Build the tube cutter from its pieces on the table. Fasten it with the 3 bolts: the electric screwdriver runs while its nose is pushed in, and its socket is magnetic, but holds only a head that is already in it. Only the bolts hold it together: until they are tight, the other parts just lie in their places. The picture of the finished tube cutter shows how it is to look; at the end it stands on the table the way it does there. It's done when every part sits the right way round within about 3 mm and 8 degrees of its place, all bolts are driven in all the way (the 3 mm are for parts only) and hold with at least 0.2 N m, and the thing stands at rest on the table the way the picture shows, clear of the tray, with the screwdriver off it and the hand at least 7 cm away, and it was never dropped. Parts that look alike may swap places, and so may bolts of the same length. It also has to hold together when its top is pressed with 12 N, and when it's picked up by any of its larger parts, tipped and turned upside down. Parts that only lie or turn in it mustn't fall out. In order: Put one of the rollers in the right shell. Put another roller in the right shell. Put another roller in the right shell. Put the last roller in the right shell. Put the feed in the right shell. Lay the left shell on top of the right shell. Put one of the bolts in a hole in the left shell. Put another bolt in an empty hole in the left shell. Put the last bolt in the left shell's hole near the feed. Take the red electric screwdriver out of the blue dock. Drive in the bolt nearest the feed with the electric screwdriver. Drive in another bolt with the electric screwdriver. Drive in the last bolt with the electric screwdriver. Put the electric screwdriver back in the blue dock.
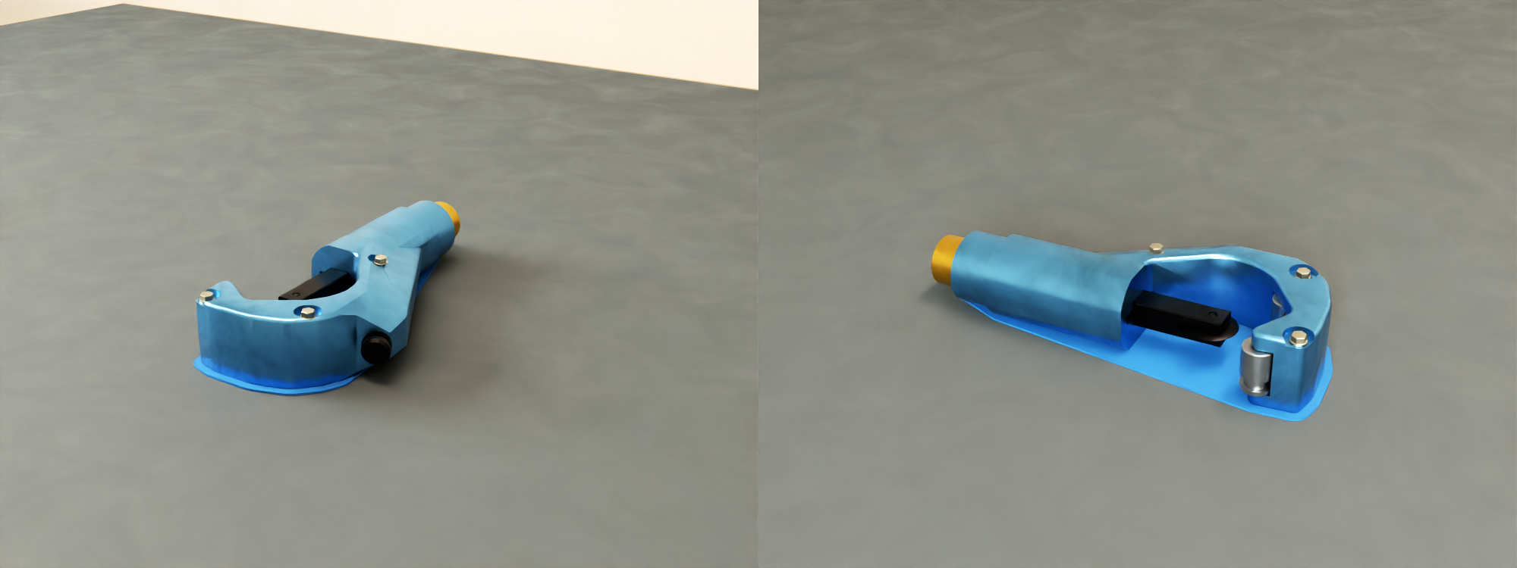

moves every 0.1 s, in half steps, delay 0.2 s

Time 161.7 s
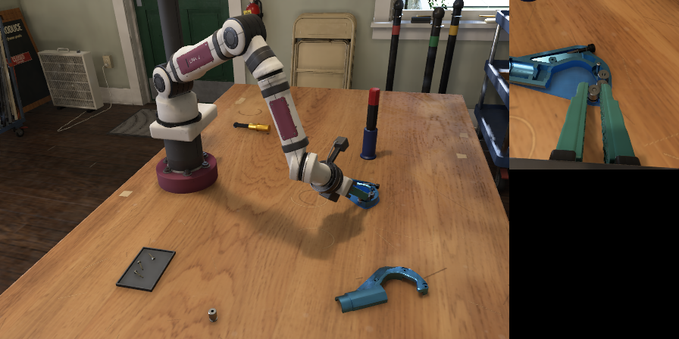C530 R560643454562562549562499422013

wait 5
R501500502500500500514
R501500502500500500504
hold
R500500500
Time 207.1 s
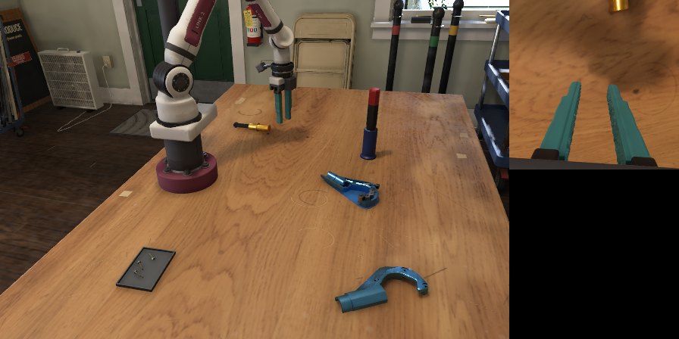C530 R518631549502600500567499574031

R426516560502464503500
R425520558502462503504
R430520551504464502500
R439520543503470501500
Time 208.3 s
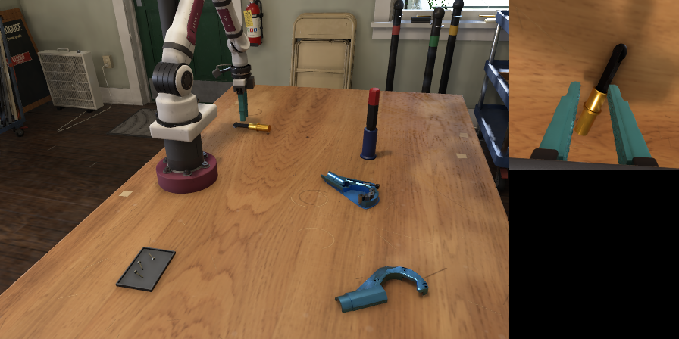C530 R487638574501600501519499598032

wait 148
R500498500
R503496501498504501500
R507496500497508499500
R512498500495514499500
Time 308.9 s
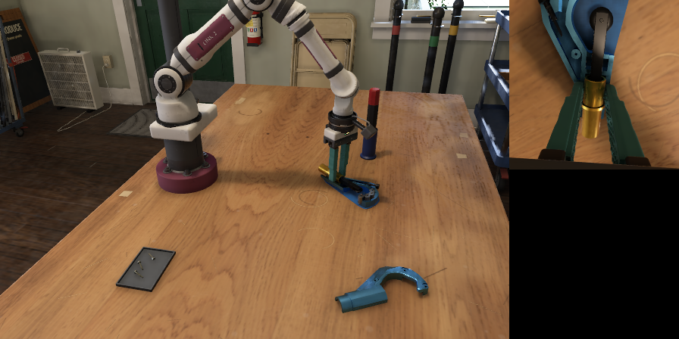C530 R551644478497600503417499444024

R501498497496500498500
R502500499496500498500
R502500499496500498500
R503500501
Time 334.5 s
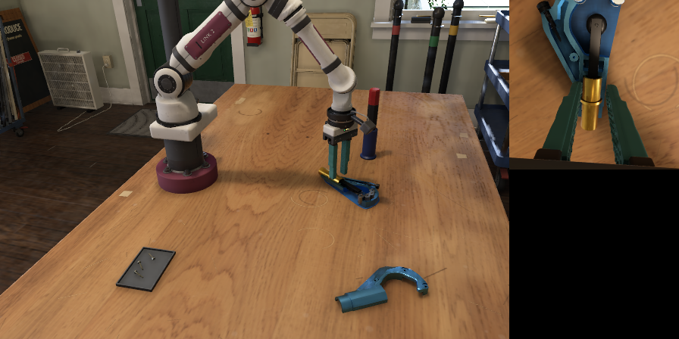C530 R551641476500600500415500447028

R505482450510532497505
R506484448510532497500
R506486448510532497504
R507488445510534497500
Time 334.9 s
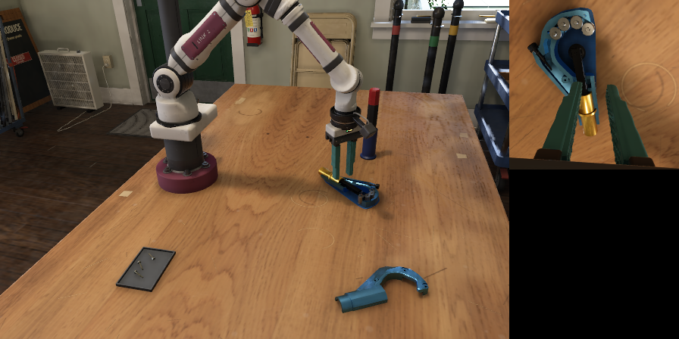C530 R552636466503600507406505467028

R507490445510534497500
R507492445510534497500
R505496446510534497503
R505496446510532497500
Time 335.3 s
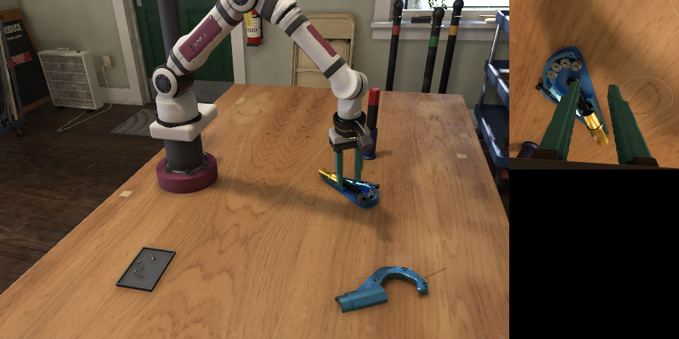C530 R553634454508599514401509492032

R507498445510532497505
R509500444510534497500
R509502444510534497500
R509502444509534495500
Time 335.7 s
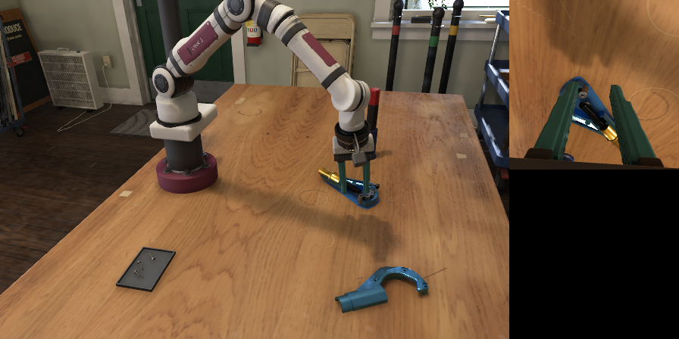C530 R554633441515597519402511518037

R507504445509534495504
R507506445510534497500
R509506444510532497500
R509506444509532495500
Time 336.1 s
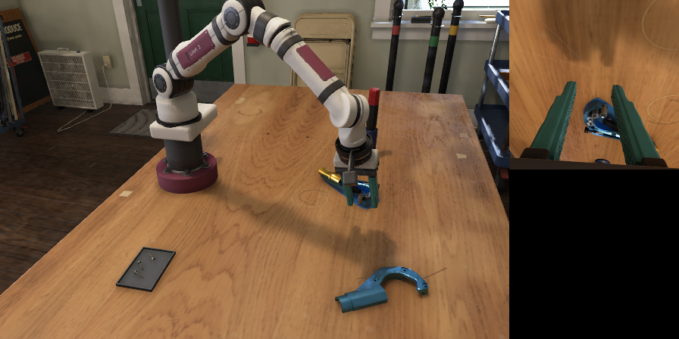C530 R556634429523595522411511544041

R506506443509534495503
R506510443510534497500
R508512442510534497500
R509514444509534495500
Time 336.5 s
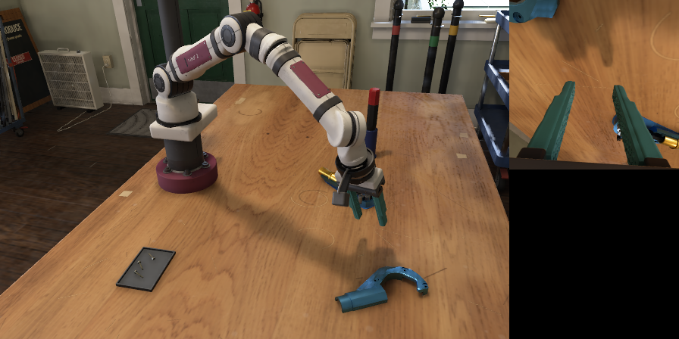C530 R557635416531592523425509566044

R508518442510534494500
R508520442511534496500
R507520445510532497500
R506518452507530496500
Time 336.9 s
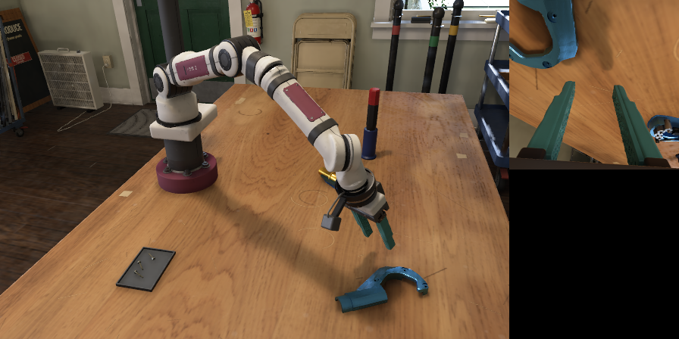C530 R558639403540589522445504583044

R507516461505524497500
R504512472503516498500
R502508485501508497500
R503502494499504498500
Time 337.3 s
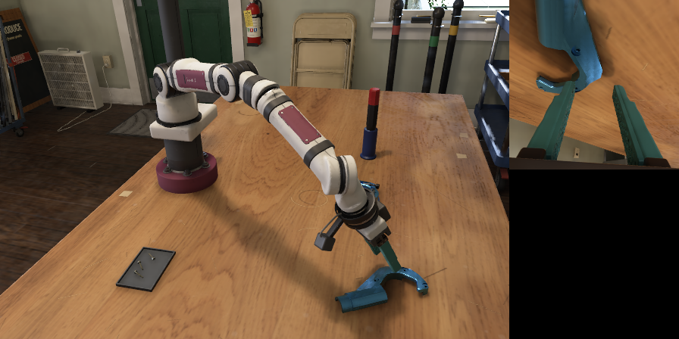C530 R559642394545587519462500593044

hold
R500500500
hold
hold
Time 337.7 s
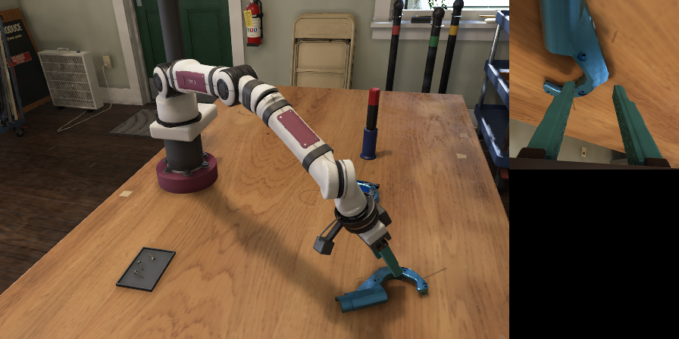C530 R560643393546587517465500594044

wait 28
R500504500
R501506502
R501512502502500499500
R501516502
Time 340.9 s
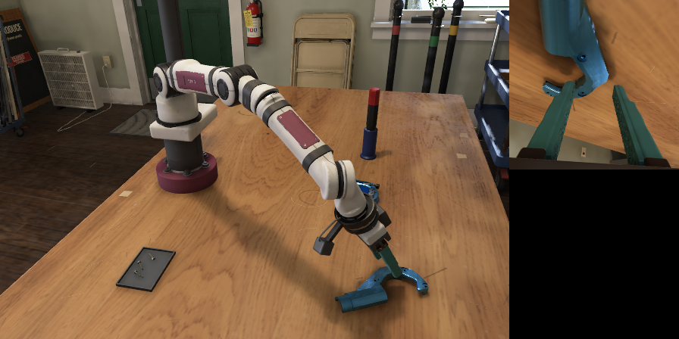C530 R560643393546587517465500594044

R501518502
R500518500
R500514500
R502508499
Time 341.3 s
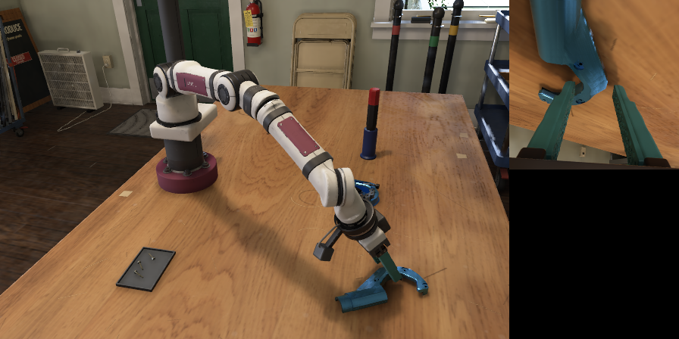C530 R560647393547587518465500594044

R502504499
hold
hold
R500500500500500500460
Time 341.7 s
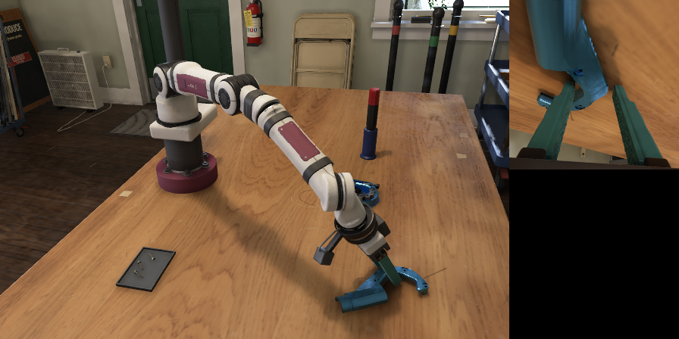C530 R560649393547587518465500594044

R500500500500500500460
R498500501500500500460
R498500501500500500467
R500502500
hold
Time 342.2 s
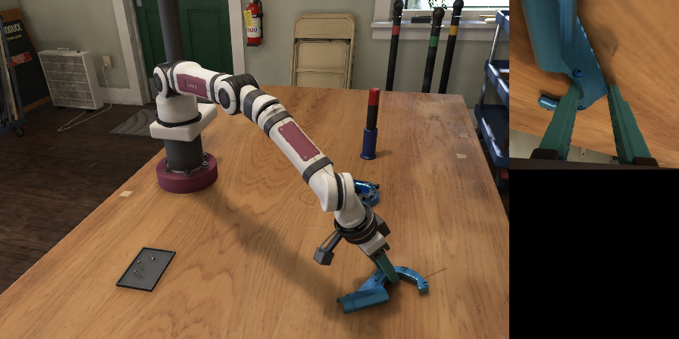C530 R560648393547586518465500594031

hold
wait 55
R500500500
R500498500
R500494500
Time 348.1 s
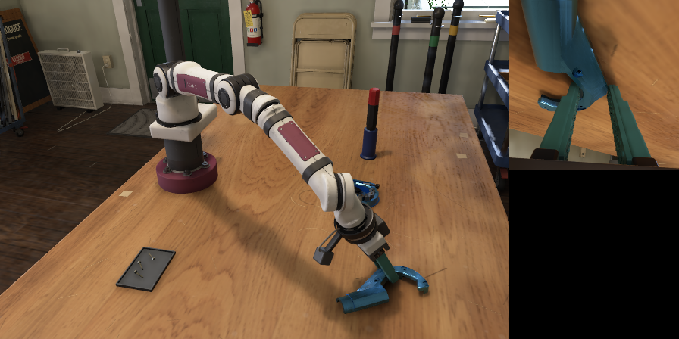C530 R560648393547586518465499594031

R499486498
R499482498
R500486500
R500492500
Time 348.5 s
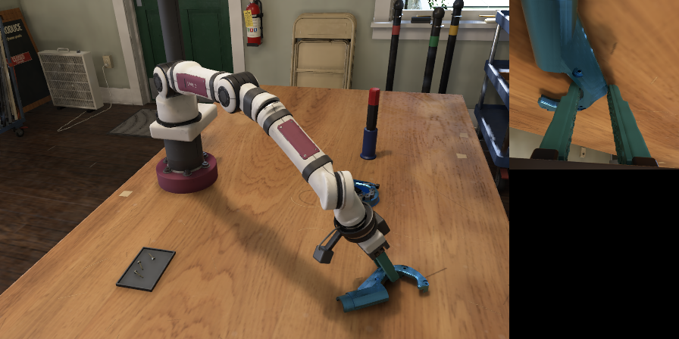C530 R560647393547586518465500594031

R500496500
hold
hold
hold
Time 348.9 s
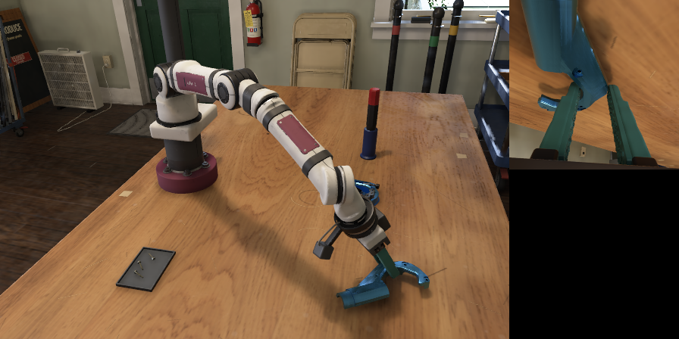C530 R560645393547587518465500594031

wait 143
R499498503501500502500
R500494507500504504500
R500490512501508509500
R500486519502514515500
R498484529501518521500
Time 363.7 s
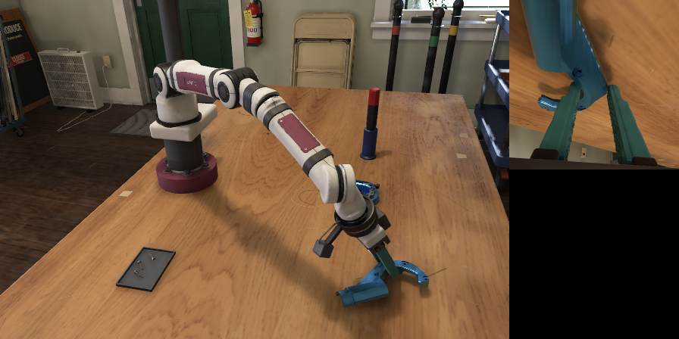C530 R560645394546587518466499594031

R498480536500522523500
R498478540499526526500
R499478542498528524500
R499480545494530522500
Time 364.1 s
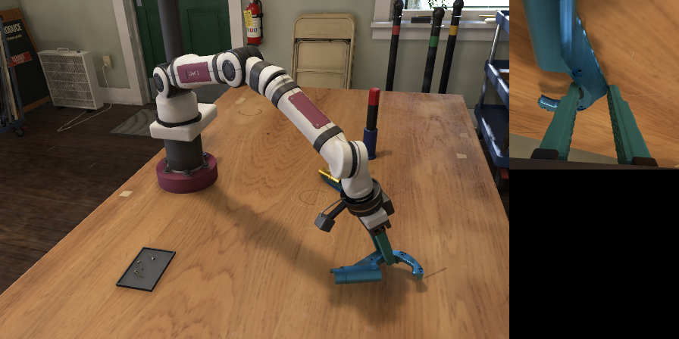C530 R559641399536592512480495598031

R498480548492530521500
R501480548491530519500
R501482548489530516500
R500484551484532512500
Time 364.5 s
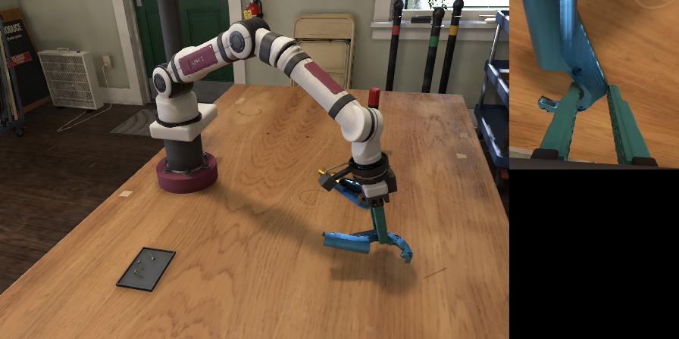C530 R559637409522597502503498600031

R501484553482532508500
R503486556482530506500
R502488559482530501500
R503490561483530494500
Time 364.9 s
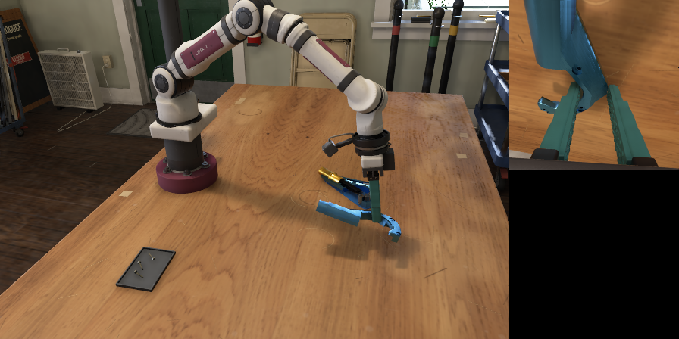C530 R560633420513598486527510596031

R507492563484530489500
R510492564486528485500
R498502485504494502500
hold
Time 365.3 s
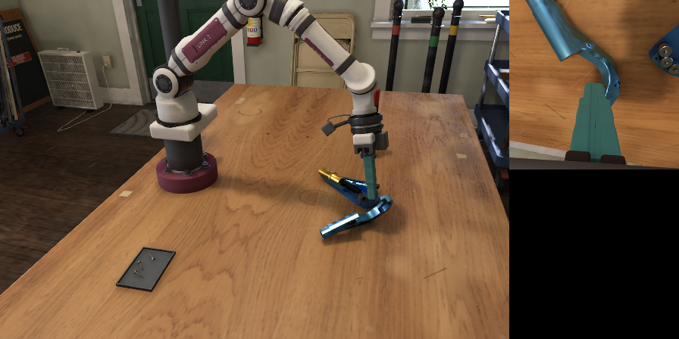C530 R561631434512595470548521585000

hold
hold
hold
hold
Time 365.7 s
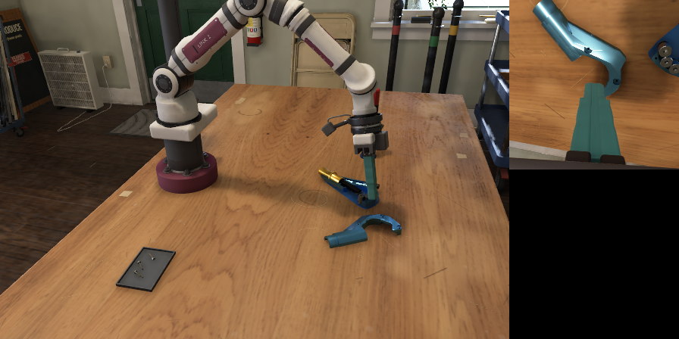C530 R561631432512595472546520587000

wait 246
R500500500500498500500
R498500501501494502500
R499502503502490503514
R501504502505484504508
R500506504507476508515
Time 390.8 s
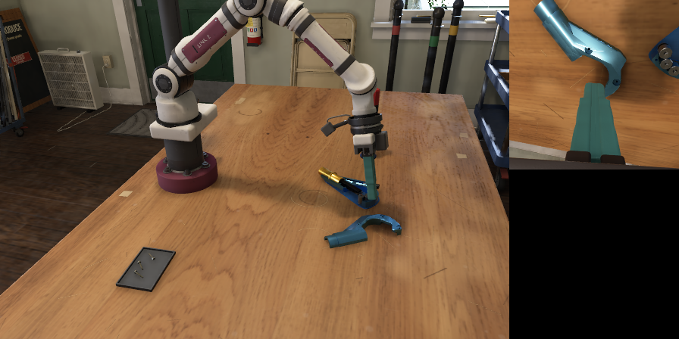C530 R560631432512596473543520588000

R500508504508470509500
R500512504510466508513
R500514504510464508500
R501514506510466508512
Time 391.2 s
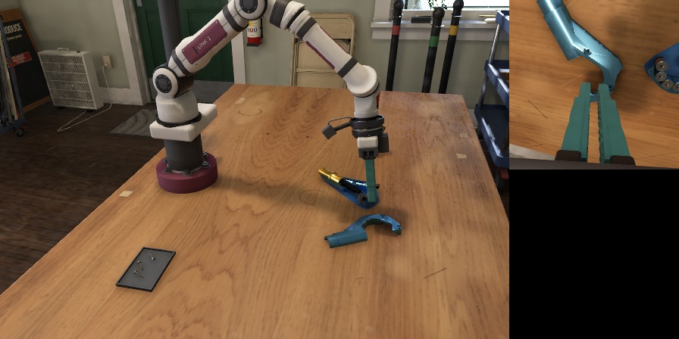C530 R561633433510597480524517596016

R500518507511466510500
R499522505511464510507
R500524504510464508500
R500524504510466508500
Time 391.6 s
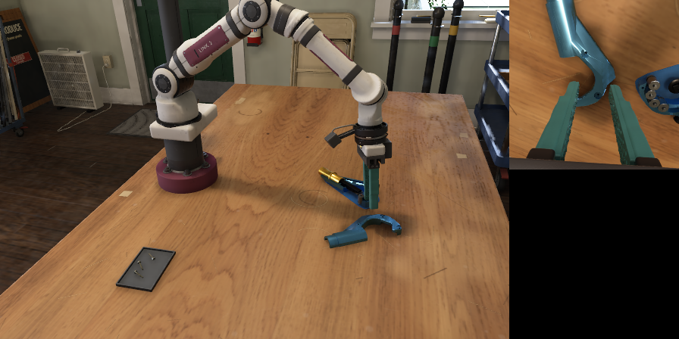C530 R561636434507599490497510599041

R500524504507470508500
R499522503506474506500
R498516501505480504500
R498510501504488502505
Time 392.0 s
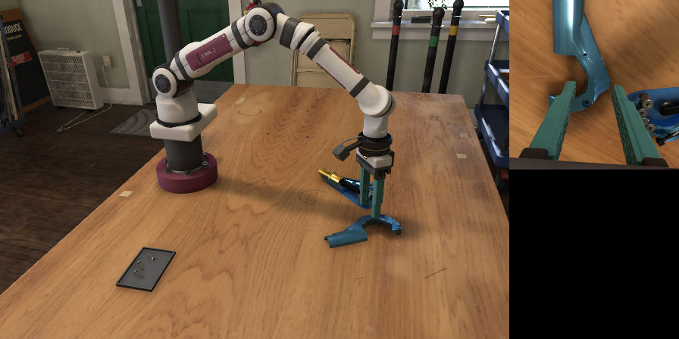C530 R561642435502600497472503596042

hold
hold
R500500500500500500497
hold
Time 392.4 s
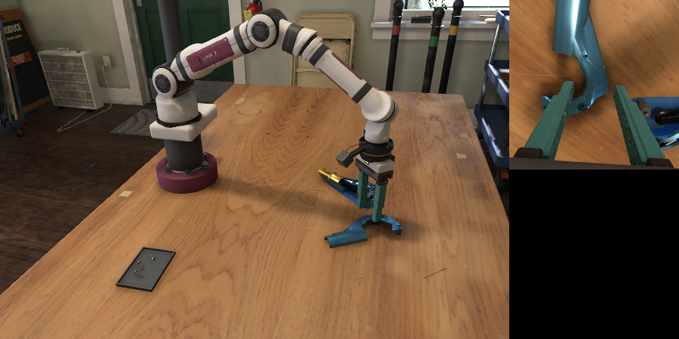C530 R561644435500600500465500593047

hold
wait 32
R498502501
R498506504
R498512504
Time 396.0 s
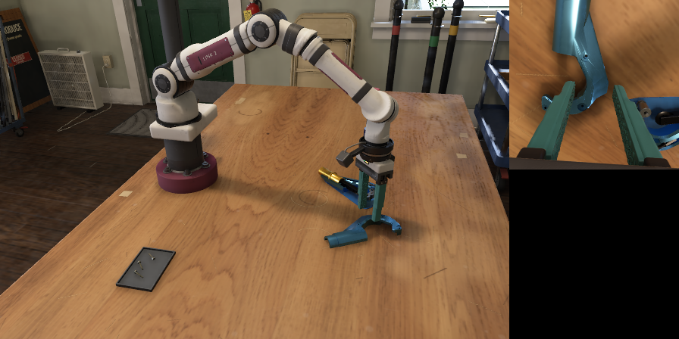C530 R561644435500600500464500593044

R499516503
R498518501502502499500
R498520501
R500516500
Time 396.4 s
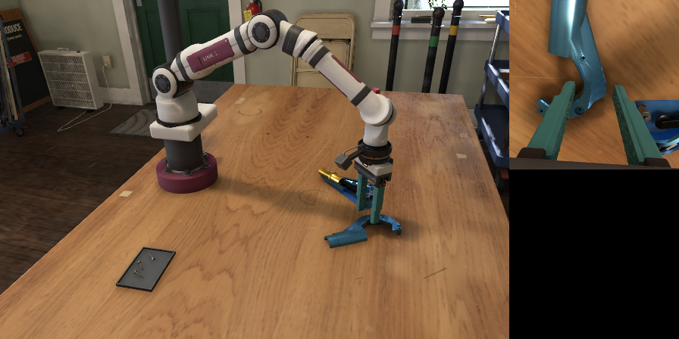C530 R560646436500600500464500593044

R502510499
hold
R500502500
R500500500500500500460
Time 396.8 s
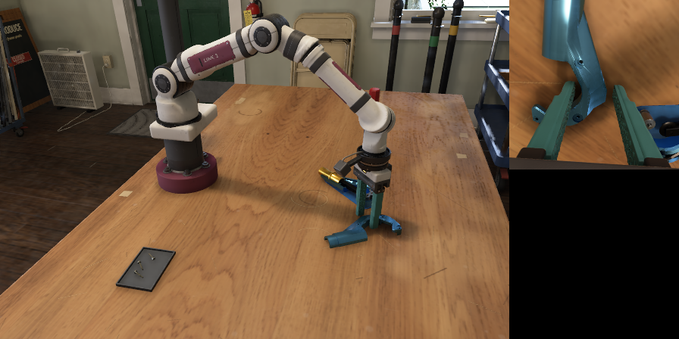C530 R560650436500600501465500594044

R500500500500500500460
R500500500500500500460
R500500500500500500490
R500500500500500500490
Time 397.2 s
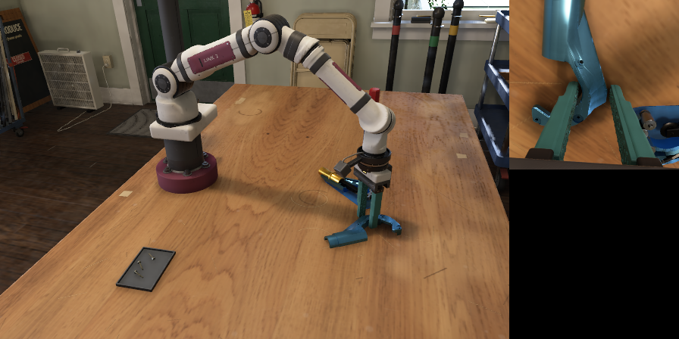C530 R560650436500600501465500594030

R500500500500500500490
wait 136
R500496500
R500492500
R501482502498502501500
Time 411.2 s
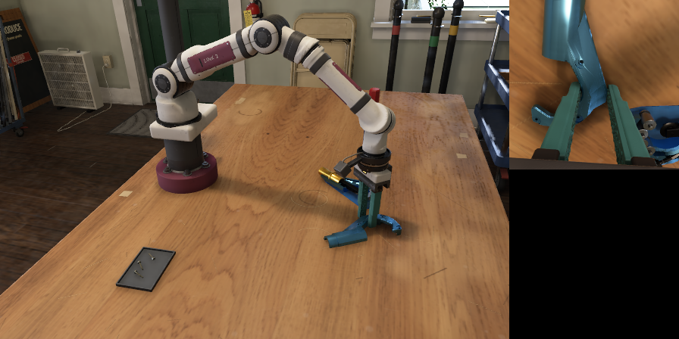C530 R560650436500600501465499594030

R500474504498506501500
R502468508500512500500
R504466514500518500500
R504468519500522500500
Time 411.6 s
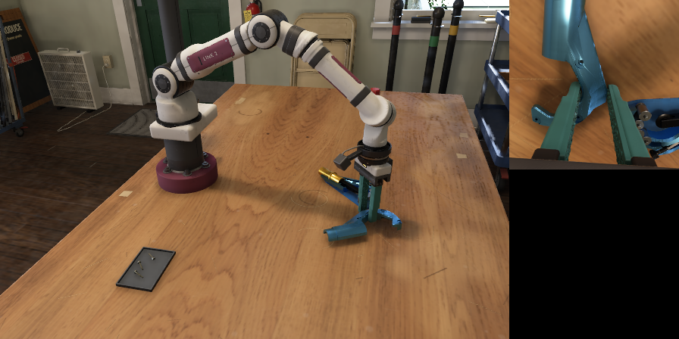C530 R560645436500600500468500595030

R505470520500526500500
R505472520500528500500
R503474521501528502500
R505476520501528502500
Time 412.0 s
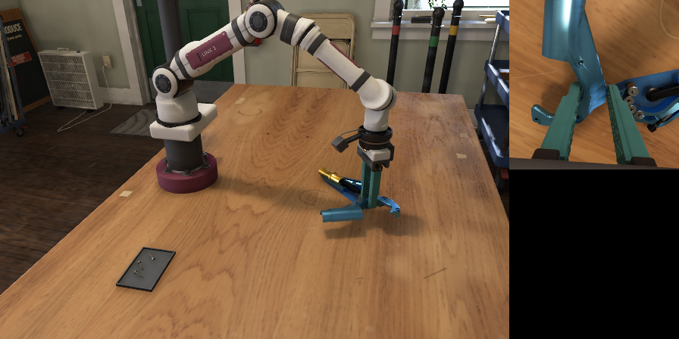C530 R561639440501600500486500599030

R505480520500528500500
R506484522500528500500
R506486522501528502500
R506486522501528502500
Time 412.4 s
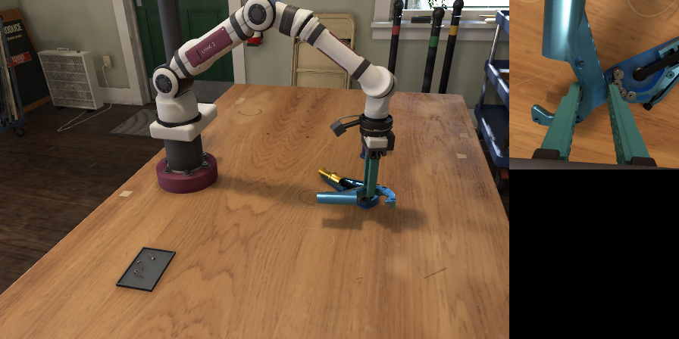C530 R562634445501600500508500600030

R505488520500528500500
R503492521500528500500
R504496523500526500500
R504498523500526500500
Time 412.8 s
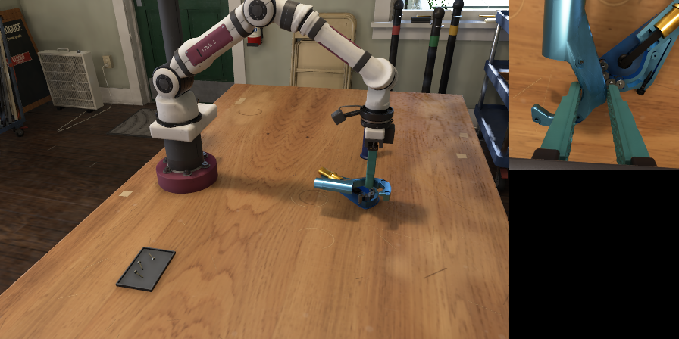C530 R563631450501600500530500595030

R505500520501528502500
R505502520501528502500
R504504523500528500500
R503506521500528500500
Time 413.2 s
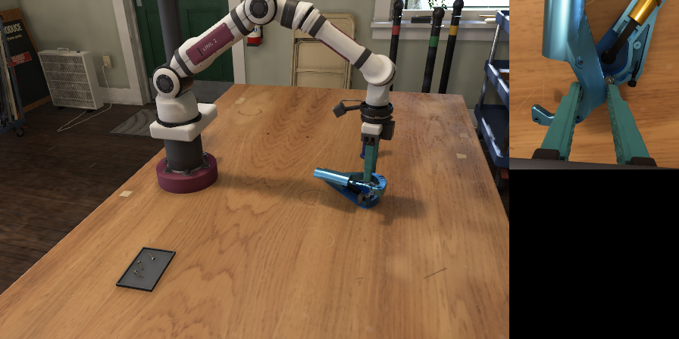C530 R564631454500600500549500587030

R505508520500528500500
R505512520500526500500
R504516519500524500500
R505518516500520500500
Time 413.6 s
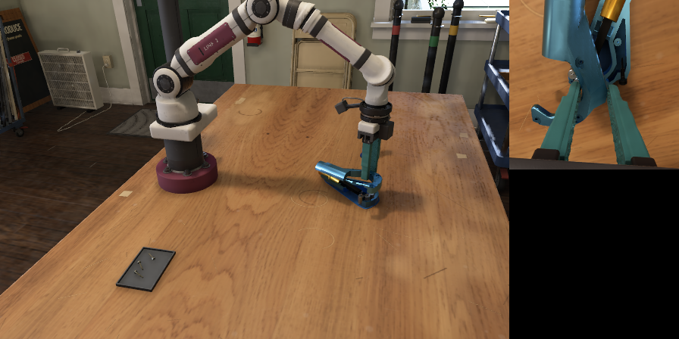C530 R565633459501600500567499574030

R504518511501516502500
R502514508503510501500
R500512504
hold
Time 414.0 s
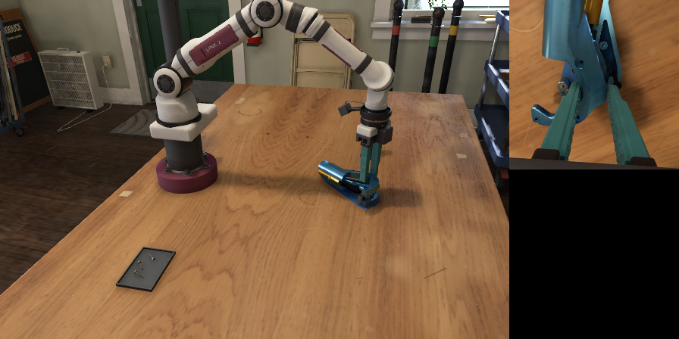C530 R566637462500600500577500564030

hold
R500500500498500501500
R500500500
hold
